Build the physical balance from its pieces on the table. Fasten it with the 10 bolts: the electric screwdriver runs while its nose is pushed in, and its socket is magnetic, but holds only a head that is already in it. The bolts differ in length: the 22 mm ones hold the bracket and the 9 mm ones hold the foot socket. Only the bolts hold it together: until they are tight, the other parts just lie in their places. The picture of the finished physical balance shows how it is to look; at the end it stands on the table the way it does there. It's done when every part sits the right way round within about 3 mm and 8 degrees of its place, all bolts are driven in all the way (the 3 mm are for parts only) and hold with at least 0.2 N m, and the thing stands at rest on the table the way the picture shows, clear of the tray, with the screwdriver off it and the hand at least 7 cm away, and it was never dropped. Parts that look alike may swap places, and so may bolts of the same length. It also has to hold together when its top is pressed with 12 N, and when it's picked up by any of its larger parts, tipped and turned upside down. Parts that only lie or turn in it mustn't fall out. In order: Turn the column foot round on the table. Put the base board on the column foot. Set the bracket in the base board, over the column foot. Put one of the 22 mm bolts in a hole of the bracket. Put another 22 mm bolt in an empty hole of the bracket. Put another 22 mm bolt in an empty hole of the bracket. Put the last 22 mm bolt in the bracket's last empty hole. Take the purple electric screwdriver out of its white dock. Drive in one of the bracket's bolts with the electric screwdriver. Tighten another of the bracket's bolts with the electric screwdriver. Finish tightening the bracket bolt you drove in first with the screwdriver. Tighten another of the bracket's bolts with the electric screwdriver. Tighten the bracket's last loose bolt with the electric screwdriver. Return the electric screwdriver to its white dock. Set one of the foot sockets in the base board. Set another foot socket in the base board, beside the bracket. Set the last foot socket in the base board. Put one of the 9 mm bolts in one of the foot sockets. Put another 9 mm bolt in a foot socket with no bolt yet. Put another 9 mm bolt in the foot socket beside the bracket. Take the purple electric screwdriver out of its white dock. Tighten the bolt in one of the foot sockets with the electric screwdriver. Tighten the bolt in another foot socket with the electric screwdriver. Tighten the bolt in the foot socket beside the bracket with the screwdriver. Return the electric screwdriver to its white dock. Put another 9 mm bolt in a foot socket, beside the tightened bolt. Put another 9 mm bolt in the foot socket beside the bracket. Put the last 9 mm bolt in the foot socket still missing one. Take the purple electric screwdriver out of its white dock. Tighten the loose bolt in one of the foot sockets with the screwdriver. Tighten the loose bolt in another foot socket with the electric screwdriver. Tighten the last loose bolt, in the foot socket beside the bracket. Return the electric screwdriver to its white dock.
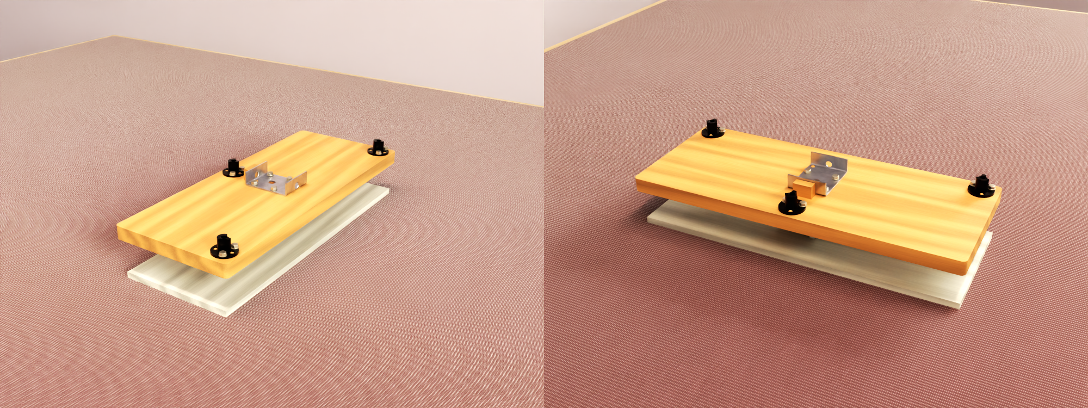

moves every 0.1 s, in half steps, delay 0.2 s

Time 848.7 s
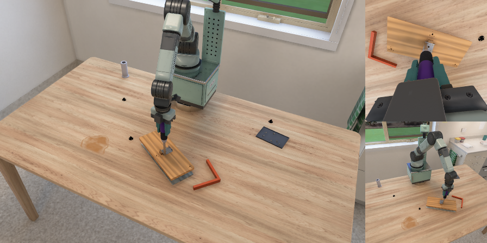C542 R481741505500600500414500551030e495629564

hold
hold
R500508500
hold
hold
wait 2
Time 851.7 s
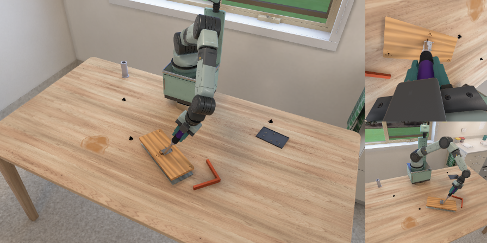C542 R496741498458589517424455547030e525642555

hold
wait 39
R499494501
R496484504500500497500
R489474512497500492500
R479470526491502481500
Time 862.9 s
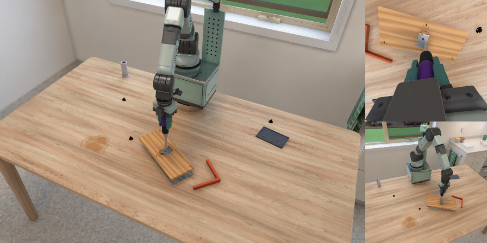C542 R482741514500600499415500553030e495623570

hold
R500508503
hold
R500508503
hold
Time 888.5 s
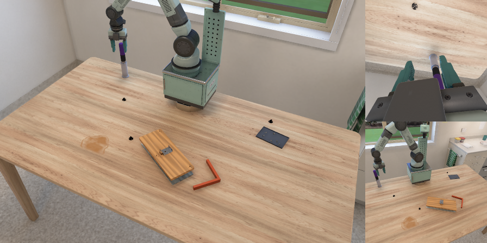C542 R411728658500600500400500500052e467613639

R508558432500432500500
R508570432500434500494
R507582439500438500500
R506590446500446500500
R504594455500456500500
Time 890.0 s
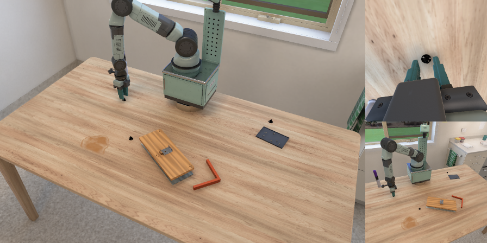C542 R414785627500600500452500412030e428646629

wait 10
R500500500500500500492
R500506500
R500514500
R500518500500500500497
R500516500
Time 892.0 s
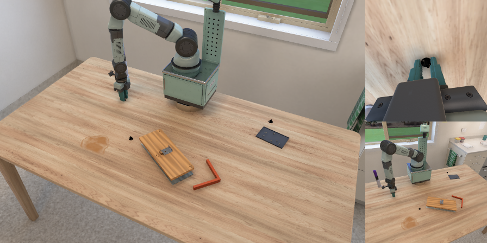C542 R414789627500600500452500412021e426650628

R500502500500500500495
hold
R501500499500500500496
hold
R500502500500500500496
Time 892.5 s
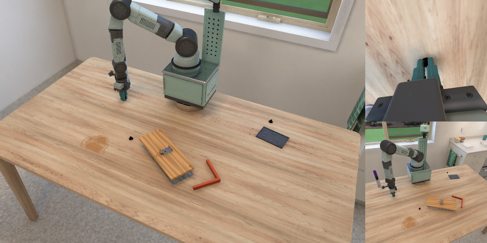C542 R414789627500600500452500412010e426650628

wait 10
R499490499
R499470499
R499446489500508500500
R502428474500518500500
R502422453500532500500
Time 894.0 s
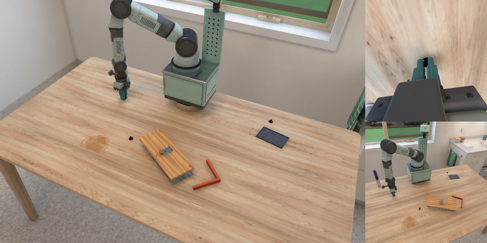C542 R414786627500600500452500412009e427647628

R507428433500546500500
R512442419500556497500
R517452407499564499500
R524462403500568500500
R530470405500570500500
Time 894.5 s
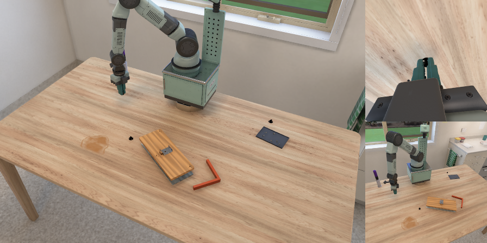C542 R415769614500600500427500432009e439632619

R534476409499568499500
R540482409499568499500
R545486409500570500500e558490415
R551488414500570500500
R556492418500568500500
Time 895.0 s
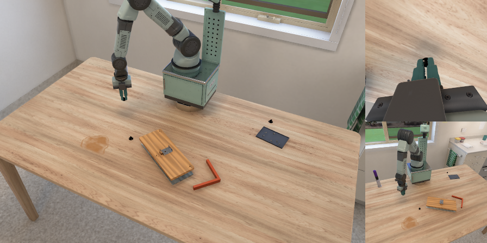C542 R424761589500600500401500488009e452626599

R559496421499568499500
R563500422499570499500
R568504429500570500500
R573508432500570500500
R576510437500570500500
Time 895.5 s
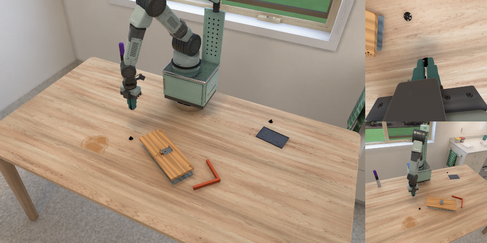C542 R438759568500600499413500549009e468625580

R579514443499570499500
R584518447499568499500
R583526454500566500500
R580532460500562500500
R561540472500548500500e539530463
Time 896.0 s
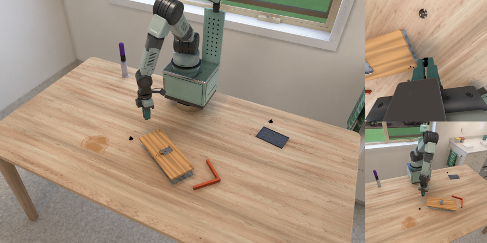C542 R458762552500600499459500591009e487628566

R537544483499532499500
R519540491499516499500
R507530495
R501518499
hold
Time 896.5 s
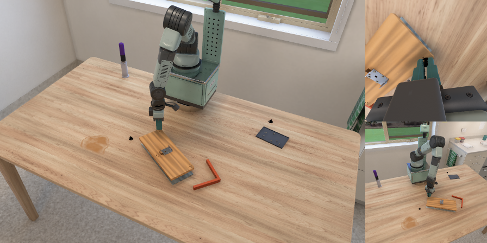C542 R472772545500600500496500600009e495636557

hold
hold
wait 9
R500502500
R500506500
R500508500
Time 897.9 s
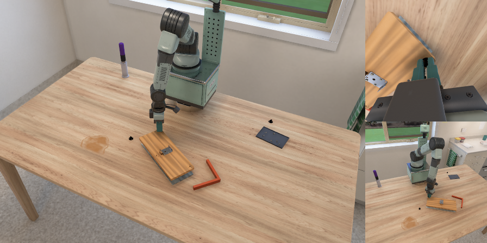C542 R472775545500600500496500600009e492638557

R500508500
R500506500
hold
hold
hold
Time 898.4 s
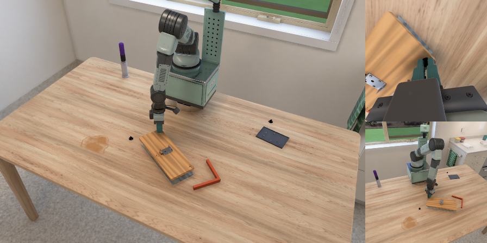C542 R472776545500600500496500600009e490639556

hold
hold
hold
hold
R500502500500500500521
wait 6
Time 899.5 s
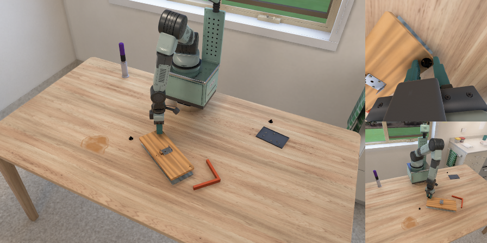C542 R472776545500600500496500600030e490639556

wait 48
R500486500
R497468500500502500508
R479450500500504500500
R456440501500508500520
R431450499501512501500
R409468498501516501500e490504499
R399490497500518500500
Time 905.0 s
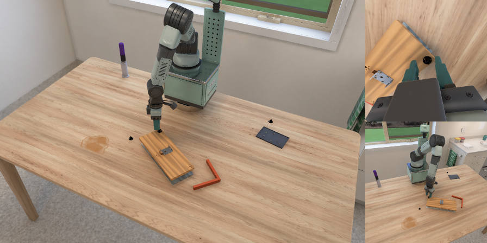C542 R468767545500600499499501600044e496633560

R395504499500520500500
R400522500500518500500
R414540500501516499500
R439546499500510500500
R466546499500506500500
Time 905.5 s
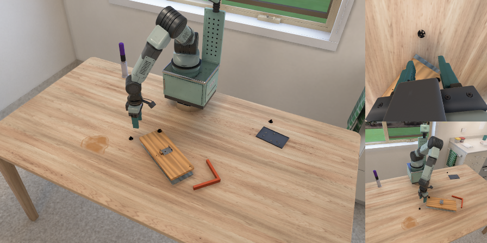C542 R443765544500600500515500599050e487639557

R487530499
R496512499
hold
hold
hold
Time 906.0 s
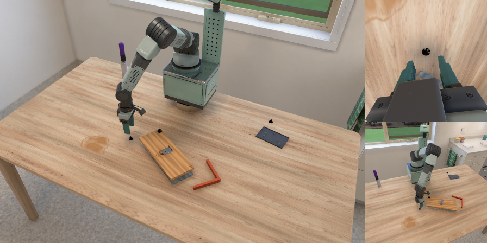C542 R434774544500600500520500598050e478647554

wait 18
R500498500500494500480
R500490500500480500500
R501484499500464500500e502486510
R501486499500446500500
R500492497500434500500
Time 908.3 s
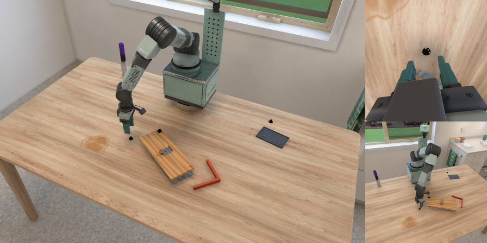C542 R434773544500600500514500599042e478646554

R499496499500430500500
R500500497500430500500
R500504497500430500500
R500508497500430500500
R501510499500430500500
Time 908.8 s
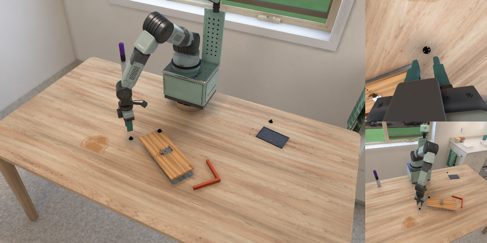C542 R434771544500600500458500591030e475643558

R501514499500430500500e478504510
R500520497500430500500
R500530497499432499500
R500540497499440499500
R501548499500454500500
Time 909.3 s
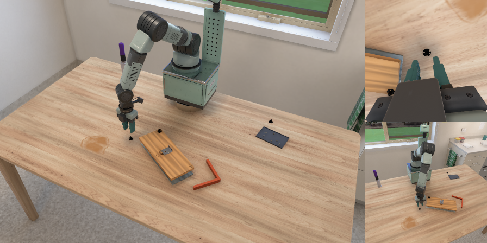C542 R434774543500600500412500548030e468644561

R500546500500474500500
R500534500500490500500
R500516500
R501506499
hold
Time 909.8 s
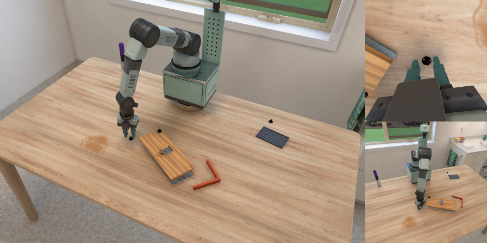C542 R434785543500600500401500514030e460651560

hold
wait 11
R500502500500500500492
R500510500
R500516500500500500494
R500518500
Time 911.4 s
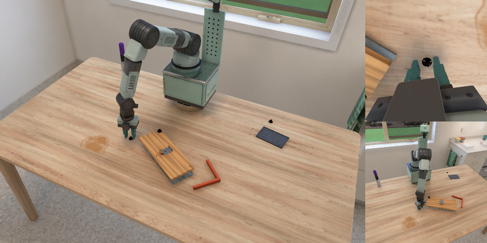C542 R434786542500600500401500515027e460652560

R501514501
hold
hold
R499500501500500500492
hold
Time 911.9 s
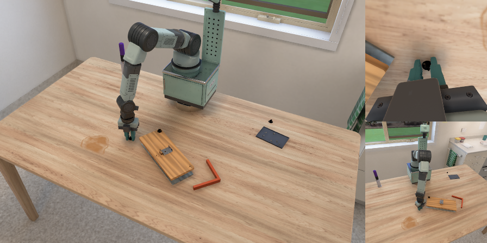C542 R435789543500600500401500515021e459654559

R500500500500500500495
hold
R500500500499500501496
hold
R500500500500500500496
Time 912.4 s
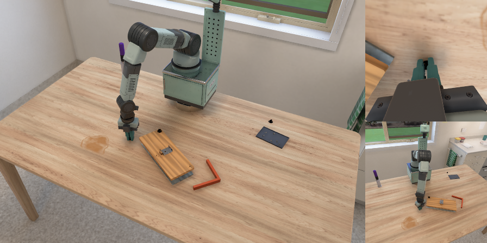C542 R435789543500600500401500515010e459654559

R499500499
hold
hold
hold
hold
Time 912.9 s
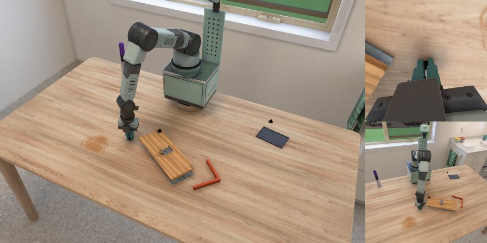C542 R434789543500600500401500515010e458654559

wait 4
R500498500
R500482500
R501462499500502500500
R509438490500510500500
R520422478500522500500
R535420462500538500500e584450488
R546432447500552500500
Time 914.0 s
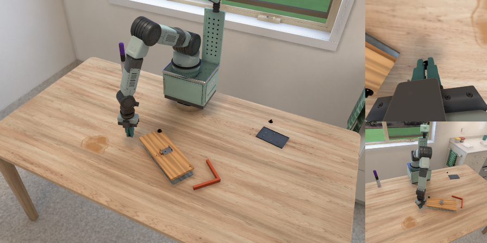C542 R436780541500600500402500520010e462649561

R557448435500562500500
R559464432500568500500
R563476428500570500500
R562486429500570500500
R562494429500570500500
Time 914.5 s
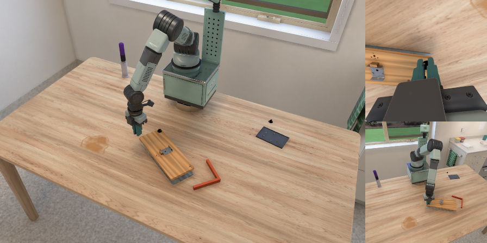C542 R449765526499600500425500566010e486640556

R562504432500570500500
R557516435500566500500
R555526437500562500500
R540536453500548500500
R523542472500528500500
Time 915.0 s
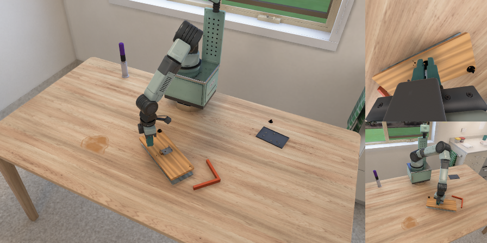C542 R465766508499600500477499597010e506648548

R509538487500514500500
R504530496
R500516500
hold
hold
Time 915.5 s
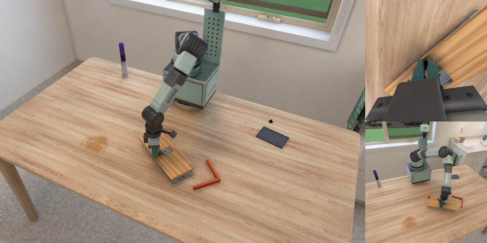C542 R469775503499600501496499600010e511658543

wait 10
R500502500
R500504500
R500506500
R500506500
hold
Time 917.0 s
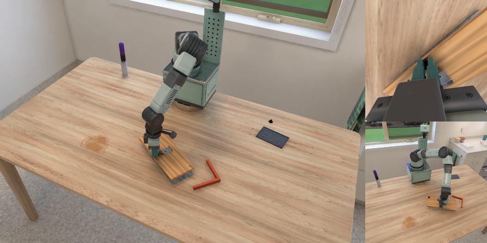C542 R469776503499600501495499600010e511659543

R500504500
hold
hold
hold
hold
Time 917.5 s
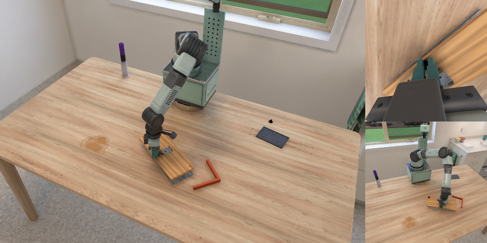C542 R469776503499600501495499600010e510659542

hold
hold
R500500500499500501520
hold
R500500500500500500500
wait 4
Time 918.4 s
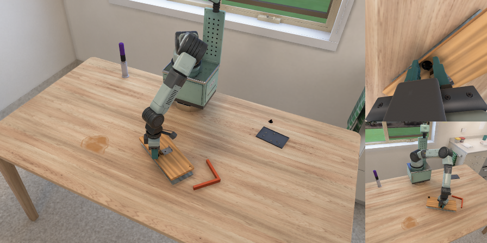C542 R469776503499600500495500600030e510659543

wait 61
R500496500
R500480500e509490505
R510462504500496500500
R540454510500486500500
R570454518500474500500
R589462527500466500500
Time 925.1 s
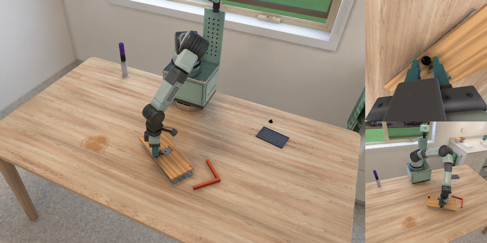C542 R471771503499600500493500600030e512656544

R595470532500464500500
R602476536500460500500
R604480538500458500500
R601484541503456500500
R601486541503454500500e549470542
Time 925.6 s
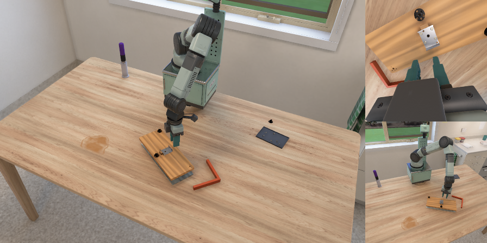C542 R495762511499600499462500593030e524642554

R602488542500452500500
R598492544500452500500
R598492546501450499500
R597492548501450499500
R599496549500448500500
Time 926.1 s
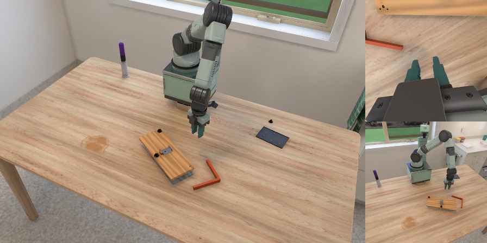C542 R521759522499600499427500568030e536634565

R596500549500448500500
R597500551501446499500
R599500549501444499500
R599502549500444500500e544500538
R600506551500444500500
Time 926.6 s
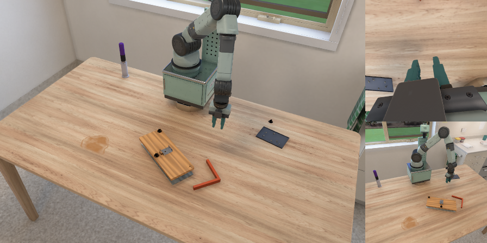C542 R547759535500600500404500527030e544629576

R599508549500446500500
R600510551500446500500
R599512552501446499500
R597514551501448499500
R596516549500452500500
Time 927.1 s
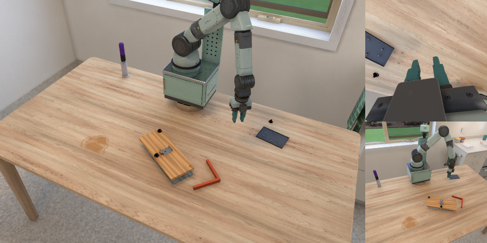C542 R573760549499600499403499477030e556630585

R594518551500452500500
R592518551500454500500
R593522555501456499500
R592526557501458499500
R589532557500460500500e548540533
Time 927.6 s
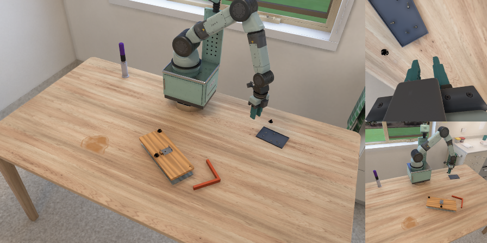C542 R598765562500600500422499437030e567636593

R583538557500462500500
R579546556500464500500
R566556547500470497500
R548560536500478497500
R526554519500488500500
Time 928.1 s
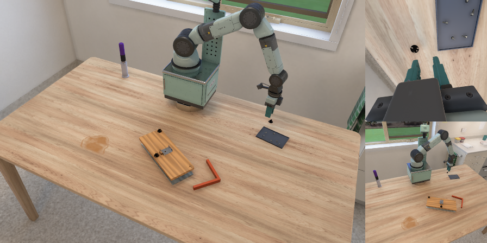C542 R620775577499600500448500414030e579647600

R510540507
R500520500
hold
hold
R500500500
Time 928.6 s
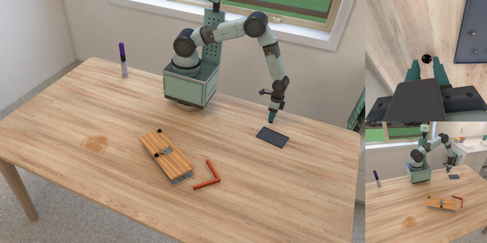C542 R624785581499600500455500411030e586658601

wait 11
R500502500500500500491
R500508500
R500516500
R500520500
R501518499
R501510499
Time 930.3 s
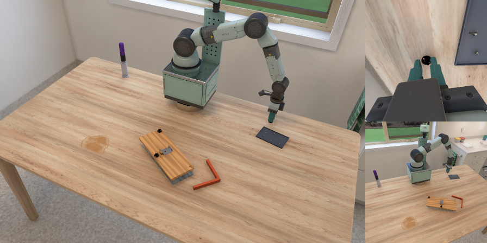C542 R624787581499600500455500411021e586659601

R500504500
hold
R500500500500500500492
hold
hold
R500500500500500500495
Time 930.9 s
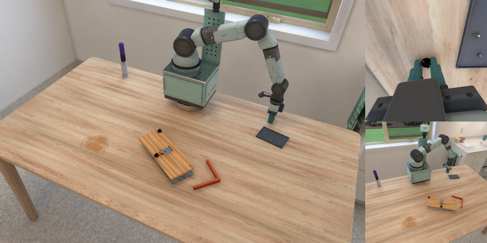C542 R624789581500600500455500411021e587661600

hold
R500500500500500500496
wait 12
R500494500
R499478499
R494458495500504500500
